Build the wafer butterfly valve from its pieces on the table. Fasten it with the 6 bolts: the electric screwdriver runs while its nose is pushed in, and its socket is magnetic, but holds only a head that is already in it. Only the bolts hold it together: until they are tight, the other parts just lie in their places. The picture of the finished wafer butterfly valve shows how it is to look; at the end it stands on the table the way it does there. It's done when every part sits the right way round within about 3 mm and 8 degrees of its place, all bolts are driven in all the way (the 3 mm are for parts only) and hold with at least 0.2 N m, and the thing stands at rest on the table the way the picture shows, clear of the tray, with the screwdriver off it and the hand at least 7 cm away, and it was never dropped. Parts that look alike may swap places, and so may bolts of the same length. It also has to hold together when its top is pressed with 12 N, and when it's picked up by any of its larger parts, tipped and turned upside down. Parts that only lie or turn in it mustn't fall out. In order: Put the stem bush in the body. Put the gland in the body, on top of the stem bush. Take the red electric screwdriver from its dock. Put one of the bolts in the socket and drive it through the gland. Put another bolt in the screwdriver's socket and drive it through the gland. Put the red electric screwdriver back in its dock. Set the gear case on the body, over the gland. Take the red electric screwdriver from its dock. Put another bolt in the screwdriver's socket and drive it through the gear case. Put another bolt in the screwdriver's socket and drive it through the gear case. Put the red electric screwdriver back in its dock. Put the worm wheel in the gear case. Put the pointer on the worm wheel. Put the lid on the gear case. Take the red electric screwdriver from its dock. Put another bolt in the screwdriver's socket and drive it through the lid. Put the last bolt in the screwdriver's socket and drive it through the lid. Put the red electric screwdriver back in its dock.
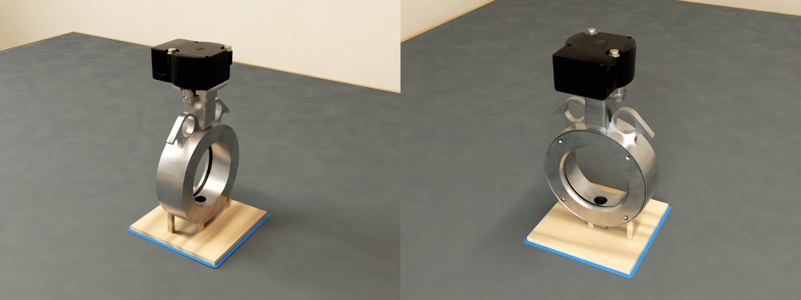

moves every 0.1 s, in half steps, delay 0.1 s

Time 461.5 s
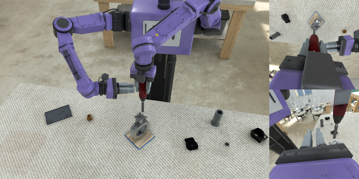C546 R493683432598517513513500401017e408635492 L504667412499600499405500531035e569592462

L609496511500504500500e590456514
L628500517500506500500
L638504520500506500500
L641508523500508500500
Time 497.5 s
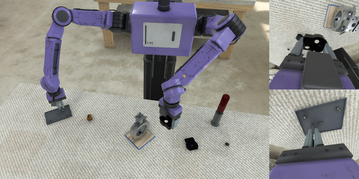C546 R383745457498600506407501463009e406625503 L527702398500600501440499580068e588612443

L372464545499492502500
L381466543
L397468538500494500500
L419476530
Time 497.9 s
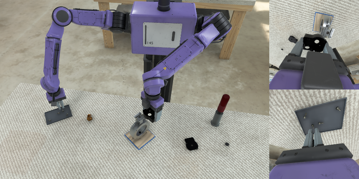C546 R383745457499600506407501463009e406625503 L511697404500600500437500578068e578611445

L442484522
hold
L485496505
hold
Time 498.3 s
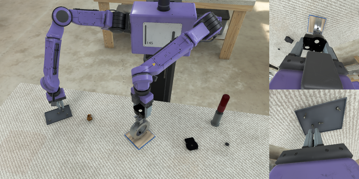C546 R383745457499600506407501463009e406625503 L502695407500600500436500577068e569612447

hold
hold
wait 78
L500502500
L500504500
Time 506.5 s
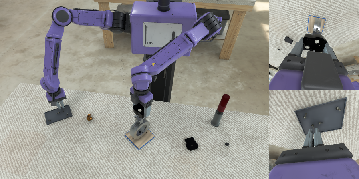C546 R383745457499600506407501463009e406625503 L501695407500600500436500577068e569612447

L498512499
L497518500
L498524499
L498528499e499516492
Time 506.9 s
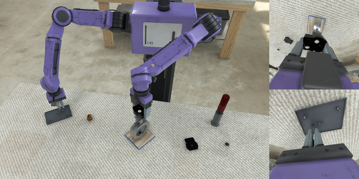C546 R383745457499600506407501463009e406625503 L501697407500600500436500577068e569613447

L500530500
L500528500
L500526500
L500522500
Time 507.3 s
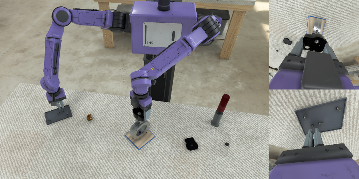C546 R383745457499600506407501463009e406625503 L501701407500600500436500577068e568615446

L500518500
L500512500
hold
hold
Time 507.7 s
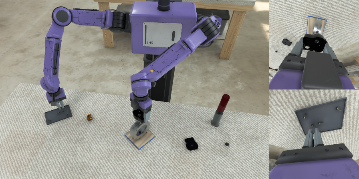C546 R383745457499600506407501463009e406625503 L501704407500600500436500577068e568617446

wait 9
L502502501
L502504501
L502506501
hold
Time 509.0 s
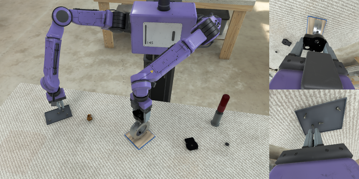C546 R383745457499600506407501463009e406625503 L501704407500600500436500577068e568617445

L502504501
L500504500
L500504500
L500506500
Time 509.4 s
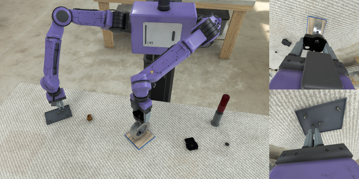C546 R383745457499600506407501463009e406625503 L501705407500600500436500577068e568617445

hold
L502504501
hold
L500502500
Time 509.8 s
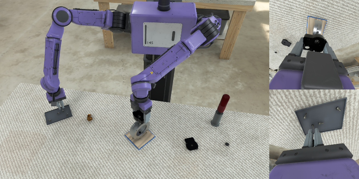C546 R383745457499600506407501463009e406625503 L501706407500600500436500577068e567618445

hold
hold
L500500500
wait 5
L500500500500498500516
hold
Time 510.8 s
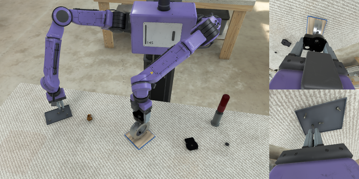C546 R383745457499600506407501463009e406625503 L501706407500600500436500577068e567618445

hold
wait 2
L500496500
L502492501
L502486501
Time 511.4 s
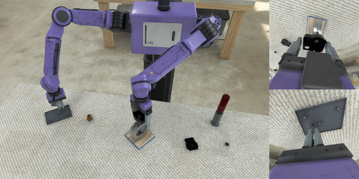C546 R383745457499600506407501463009e406625503 L501706407500600500435500576084e567618445

L503478500
L500466500
L500456500
L497448500
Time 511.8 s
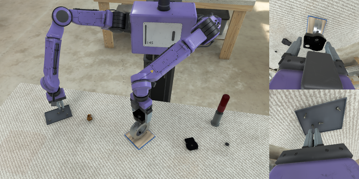C546 R383745457499600506407501463009e406625503 L501704407500600500436500576084e568616446

L498450499
L500458500
L501470498
hold
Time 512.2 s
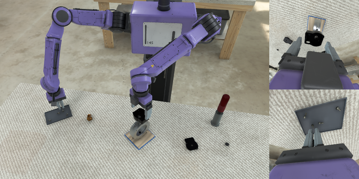C546 R383745457499600506407501463009e406625503 L501696407500600500436500576084e568613447

hold
hold
hold
hold
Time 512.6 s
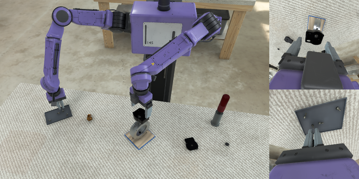C546 R383745457499600506407501463009e406625503 L501694407500600500436500576084e569612447

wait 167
L500500500499500502472
L507498501
L517498504
L540496508500496500500e539482497
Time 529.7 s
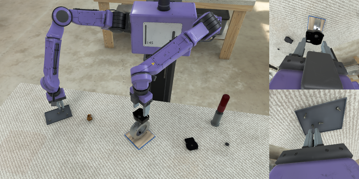C546 R383745457499600506407501463009e406625503 L501694407499600500436500576056e569612447

L565498513500494500500
L594496517500490500500
L617494524500488500500
L634492525500486500500
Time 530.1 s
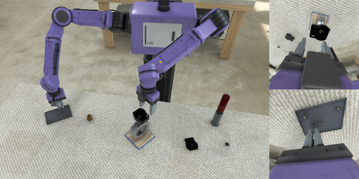C546 R383745457499600506407501463009e406625503 L510694409499600499433500574056e576608447

L641492529501486498500
L643492527501486498500e617454526
L644494526503486500500
L644494526503484500500
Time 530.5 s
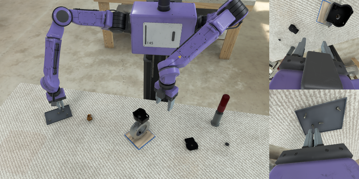C546 R383745457499600506407501463009e406625503 L531693413499600499428500569056e592599451

L644496528501484498500
L643498530501484498500
L643498530500486500500e614486555
L644498528500486500500
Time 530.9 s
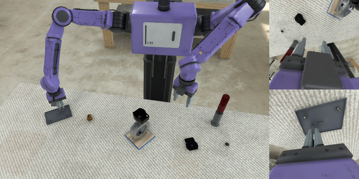C546 R383745457499600506407501463009e406625503 L552692417499600499423500564056e609595457

L644494526500486500500
L644492526501484498500e611506574
L644492526501484498500
L643492527501484498500
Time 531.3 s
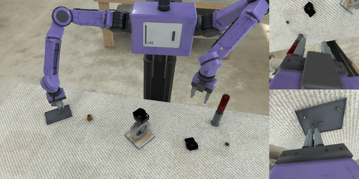C546 R383745457499600506407501463009e406625503 L573691420498600499418499558056e626594466

L643494527501484498500e598528589
L630496524501486498500e593540582
L607498520e609584564
L585498515503492497500e623644544
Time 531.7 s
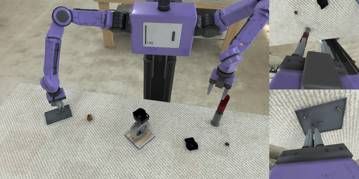C546 R383745457499600506407501463009e406625503 L593690424498600499414499551056e642598480

L567498510e620684529
L557500507500494497500e597688522
L547500503498494496500e564654518
hold
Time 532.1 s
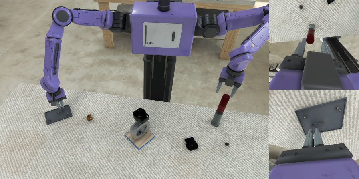C546 R383745457499600506407501463009e406625503 L602690426498600499413498549056e659620486

hold
L508500499
hold
hold
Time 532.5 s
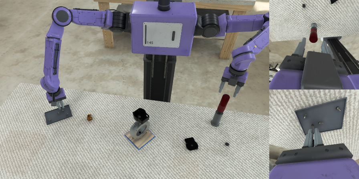C546 R383745457499600506407501463009e406625503 L605690426499600499412500547056e664632487

hold
hold
hold
hold
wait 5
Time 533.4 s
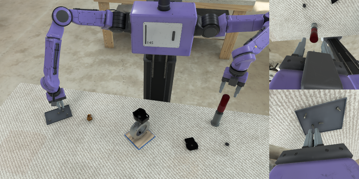C546 R383745457499600506407501463009e406625503 L605690426499600499412500547056e663632487

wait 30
L500502500
L500508500
L499520502e503522500
L499534502
L500548503e505542497
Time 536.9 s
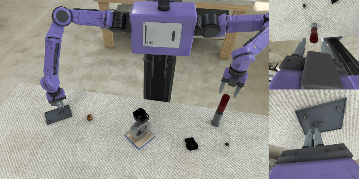C546 R383745457499600506407501463009e406625503 L605691426499600499412500547056e663632487

L502558501
L502570504e506542500
L503578503
L502578501
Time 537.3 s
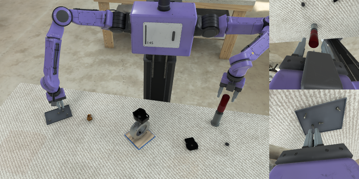C546 R383745457499600506407501463009e406625503 L606700427499600499412500547056e664637486

L500572500
L498560499
L498546499
L498530499
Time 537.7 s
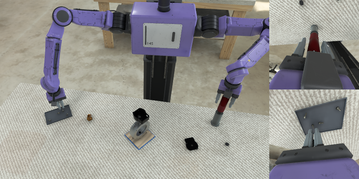C546 R383745457499600506407501463009e406625504 L606711427500600499412500547056e664639485

hold
hold
hold
hold
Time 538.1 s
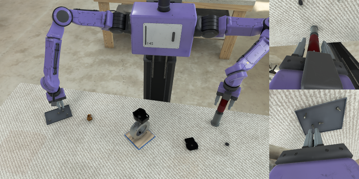C546 R383745457499600506407501463009e406625504 L605713427500600499412500547056e663638484

L500500500500500500460
L500500500500500500460
L500500500500500500462
hold
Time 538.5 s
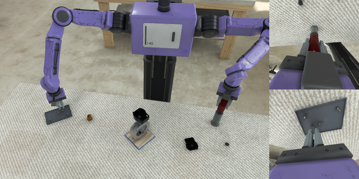C546 R383745457499600506407501463009e406625504 L605714427499600499412500547035e663638484

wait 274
R500504500500498500500
R500506500
R500512500498496499500
R500516500498496499500
R500522500498494499500
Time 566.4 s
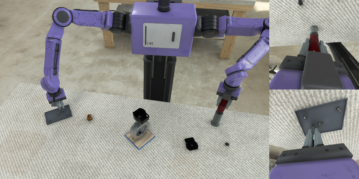C546 R383746457499600505408501462009e406626503 L605714427499600499412500547035e663638484

R500524500
R498522499
R499518502
R500512500
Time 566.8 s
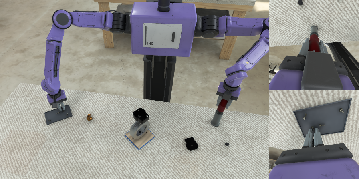C546 R383749457499600505408501460009e405629503 L605714427499600499412500547035e663638484

R500508500
R500504500
hold
hold
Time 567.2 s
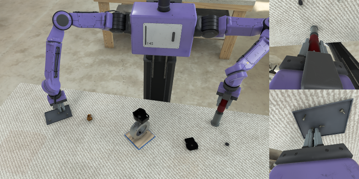C546 R383750457499600505408501460009e405630502 L605714427499600499412500547035e663638484

R500500500500498500491
hold
hold
hold
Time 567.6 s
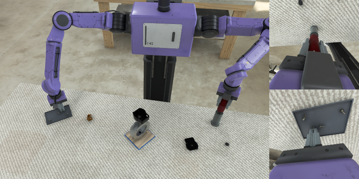C546 R383750457499600505409501459002e405630502 L605714427499600499412500547035e663638484

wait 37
R500498500 L500498500
R500492500 L499492502
R502480501 L499482502
R503462500 L500462500
R510446501500498497500e503462521 L501442498
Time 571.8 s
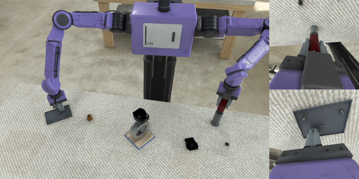C546 R383749457499600505409501459002e405629503 L605713427499600499412500547035e663639484

R527434496501494493500 L498424499e505502510
R553430493500488484500 L498412499
R584434488501478474500e501470535 L498406499
R611440481500472466500 L497406500
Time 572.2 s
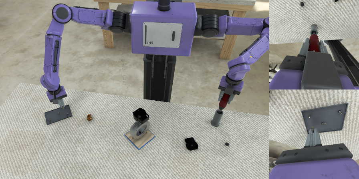C546 R387740456503600505410504456002e406623506 L605702427499600499412500547035e664639486

R632444478501466459500e495498533 L490406502502498501500e497486495
R643446477499462455500 L475408505
R650448476496462452500e490516523 L453414509502496501500
R653450475493462449500 L429418513500496500500
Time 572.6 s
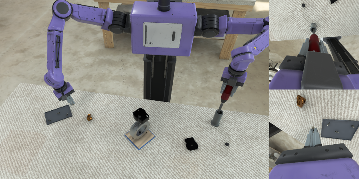C546 R406731453521598507421521442002e406621510 L604689427499600499411499546035e664637486

R657448474490462450500e488528514 L403420517500494500500
R658448475489462451500 L385420517500492500500
R660448476488462450500e489536501 L374424518500492500500e428380446
R657448476485464450500 L371428516500492500500
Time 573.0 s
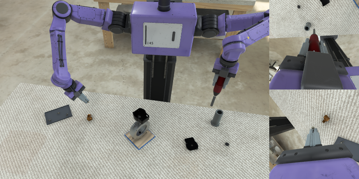C546 R429724450542590509441535427002e405623512 L590677429499600500410500544035e659624480

R658448475483466449500 L371432516500492500500
R657446474480468449500e497530476 L372432514499492502500
R657446474479470448500 L371432516500490503500
R657444476476472448500 L369430517500490503500e397422470
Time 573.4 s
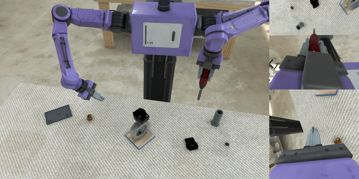C546 R452716446561578511465540415002e404627510 L572667431500600499408500540035e646607473

R654444477473474448500 L369426517500490503500
R651442477473476448500 L369426517500492500500
R649444477470478448500 L371426516499492502500e387438485
R646446477470480448500 L372430517499492502500
